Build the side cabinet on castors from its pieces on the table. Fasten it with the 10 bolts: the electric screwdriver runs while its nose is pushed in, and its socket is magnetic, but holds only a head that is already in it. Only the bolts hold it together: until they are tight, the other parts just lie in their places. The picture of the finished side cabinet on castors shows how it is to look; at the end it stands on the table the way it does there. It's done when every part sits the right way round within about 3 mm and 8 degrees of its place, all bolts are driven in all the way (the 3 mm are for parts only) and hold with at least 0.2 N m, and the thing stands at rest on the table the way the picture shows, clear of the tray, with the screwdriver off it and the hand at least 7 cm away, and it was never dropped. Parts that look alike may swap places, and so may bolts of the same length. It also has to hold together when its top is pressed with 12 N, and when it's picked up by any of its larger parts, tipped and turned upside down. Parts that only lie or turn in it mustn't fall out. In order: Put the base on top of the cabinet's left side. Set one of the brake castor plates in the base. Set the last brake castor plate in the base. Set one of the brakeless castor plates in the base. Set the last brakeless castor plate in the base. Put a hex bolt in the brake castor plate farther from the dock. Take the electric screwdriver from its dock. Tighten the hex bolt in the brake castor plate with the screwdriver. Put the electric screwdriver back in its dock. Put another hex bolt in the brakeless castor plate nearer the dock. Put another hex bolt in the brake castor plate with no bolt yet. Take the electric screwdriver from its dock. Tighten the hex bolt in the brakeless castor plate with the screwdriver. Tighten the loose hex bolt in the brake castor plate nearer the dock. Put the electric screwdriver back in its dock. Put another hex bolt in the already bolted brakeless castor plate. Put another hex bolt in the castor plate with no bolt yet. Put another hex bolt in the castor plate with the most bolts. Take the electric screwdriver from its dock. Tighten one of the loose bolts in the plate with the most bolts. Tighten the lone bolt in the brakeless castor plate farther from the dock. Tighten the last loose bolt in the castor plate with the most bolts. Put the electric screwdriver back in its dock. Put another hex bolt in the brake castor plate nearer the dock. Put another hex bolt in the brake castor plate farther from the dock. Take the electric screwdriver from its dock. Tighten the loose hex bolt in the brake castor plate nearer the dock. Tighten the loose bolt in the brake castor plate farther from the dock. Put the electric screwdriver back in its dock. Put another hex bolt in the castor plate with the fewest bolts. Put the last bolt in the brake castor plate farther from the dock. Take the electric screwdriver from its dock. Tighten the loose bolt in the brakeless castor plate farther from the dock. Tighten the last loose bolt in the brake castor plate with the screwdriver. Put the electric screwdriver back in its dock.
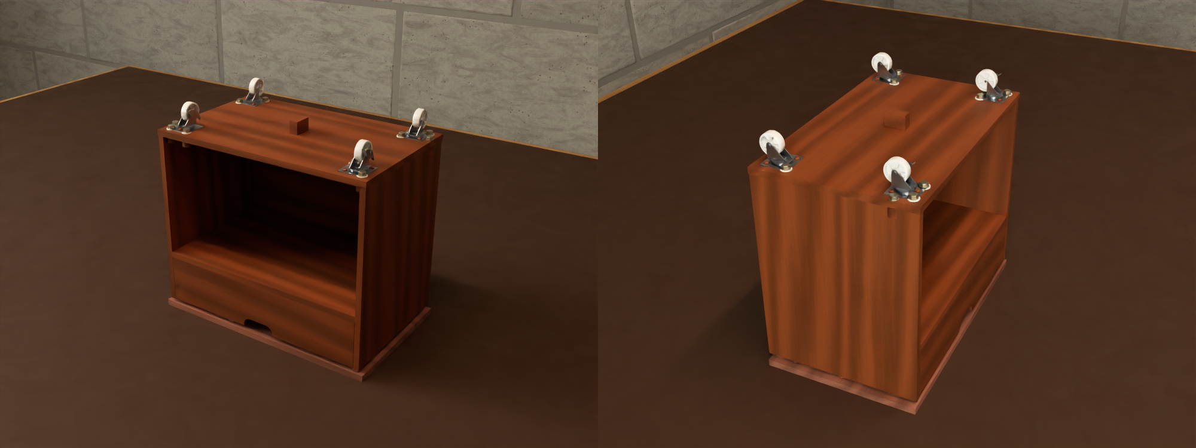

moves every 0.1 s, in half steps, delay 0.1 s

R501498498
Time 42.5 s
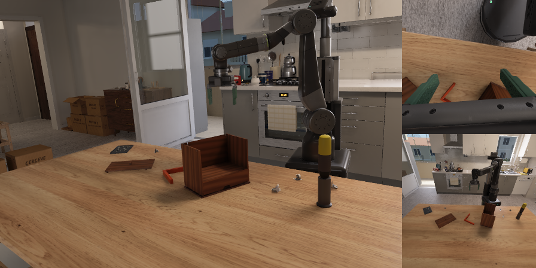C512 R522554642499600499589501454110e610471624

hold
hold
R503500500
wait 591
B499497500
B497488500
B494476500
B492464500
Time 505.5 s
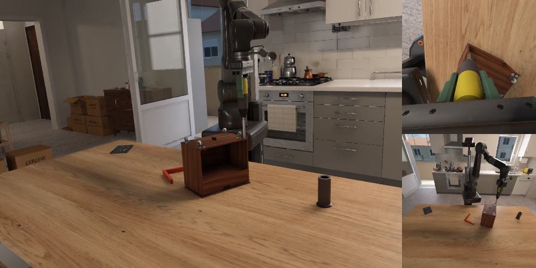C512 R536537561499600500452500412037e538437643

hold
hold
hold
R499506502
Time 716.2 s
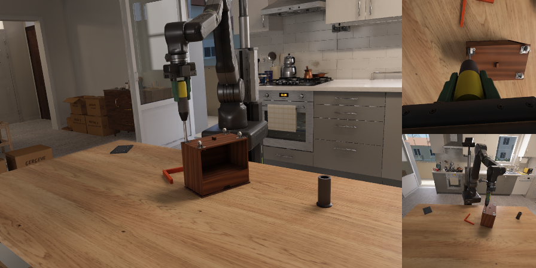C512 R479535557500600500583500556037e522441630

R500468503
R514456511
R536452523500502500500
R559458535
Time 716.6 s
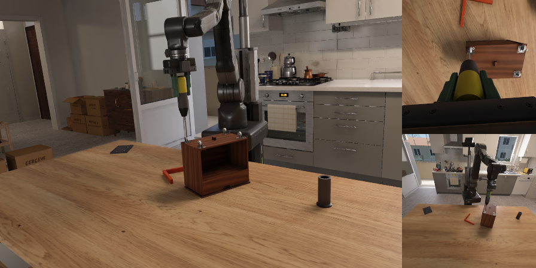C512 R480530558500600500583500556037e523440633

R575472543500502500500
R584486548500502500500
R585492551500504500500
R583496549
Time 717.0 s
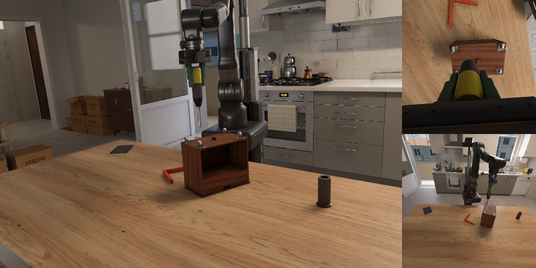C512 R496524566500600500584500555037e530436646

R579500548
R574504545501502498500
R565506540
R554510532500502500500
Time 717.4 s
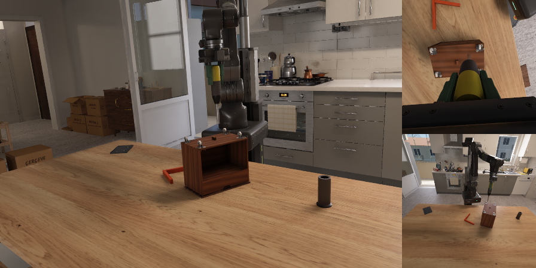C512 R513525577500600500585500553037e534434660

R542514525
R528514516
R514512508
R505508504
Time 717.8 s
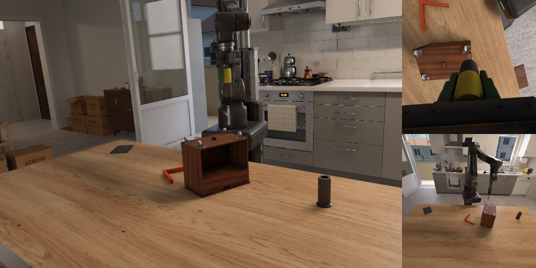C512 R523528582500600500585500552037e535434666

hold
hold
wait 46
R498498503
R497500508
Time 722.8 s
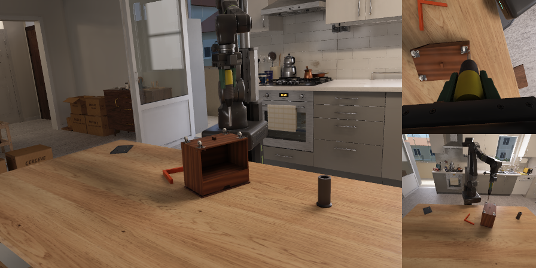C512 R524529583500600500585500552037e535434666

R494500511
R494502511
R495504506
R498506503
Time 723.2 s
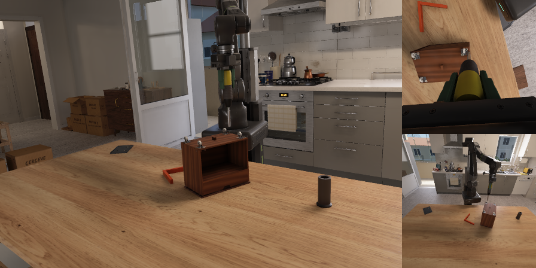C512 R523530584500600500585500552037e535434667

R499506502
R500508503
R500508503
R500506500
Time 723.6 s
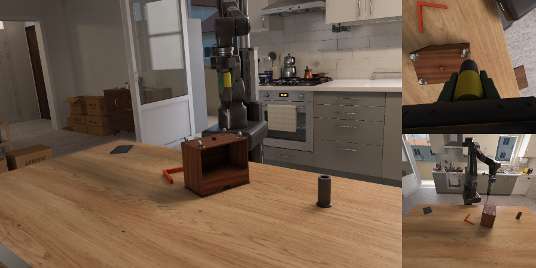C512 R522532585500600500585500552037e535434667

R498504499
R500504500
R499502502
R499500502
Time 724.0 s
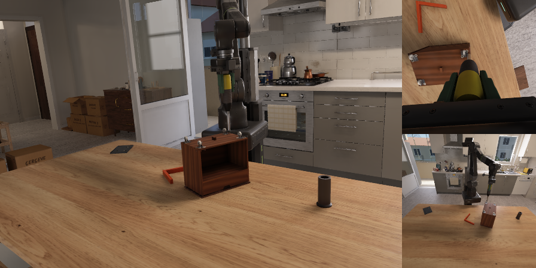C512 R522534585500600500585500552037e535434665

hold
R502498501
hold
R499498502
R499500502
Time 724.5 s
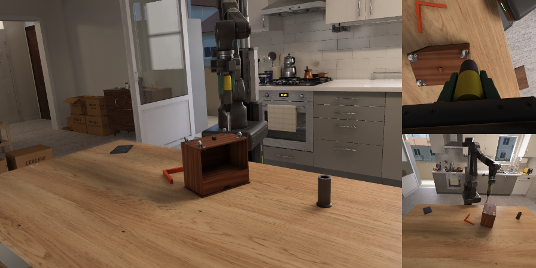C512 R523535585500600500585500552037e535434665

hold
hold
hold
R499498502
R500500500
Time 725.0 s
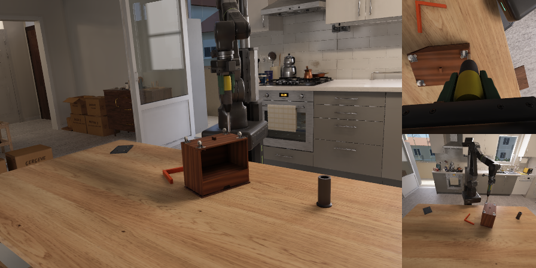C512 R522535585500600500585500552037e535434665

R502500501
hold
R500498503
R500498503501502498500
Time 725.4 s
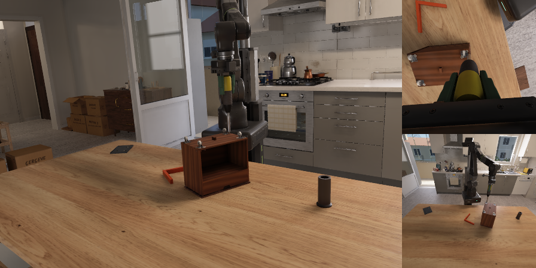C512 R523536585500600500585500552037e535434665

hold
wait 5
R500502503
R499502502
hold
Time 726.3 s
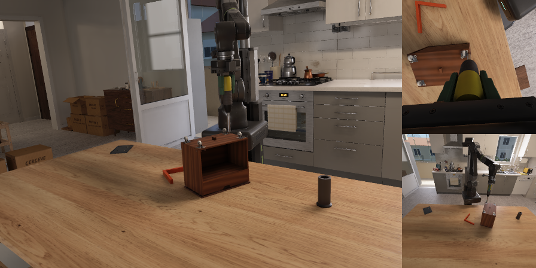C512 R523536585500600500586500551037e535434665

R500504500
R500504500
hold
R499502502
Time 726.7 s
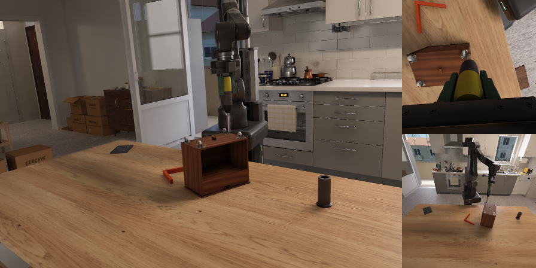C512 R522536585500600500586500551037e535434665

R497502500
hold
R500504500
hold
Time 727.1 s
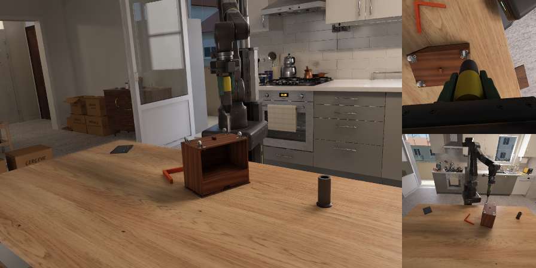C512 R522536585501600500586499551037e535434664

hold
hold
hold
R499504502
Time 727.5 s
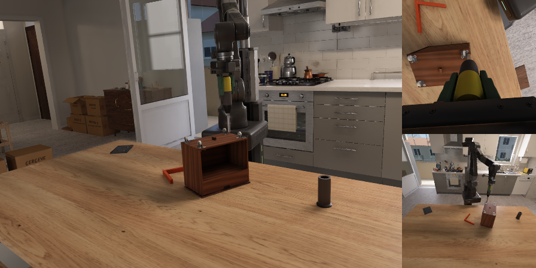C512 R522536585500600500586500551037e535434664

hold
hold
hold
R499504502
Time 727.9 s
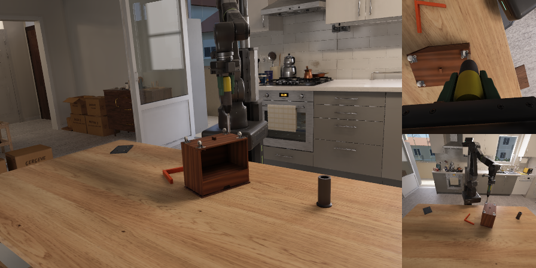C512 R522536585500600500586500551037e535434664

R499506502
hold
hold
hold
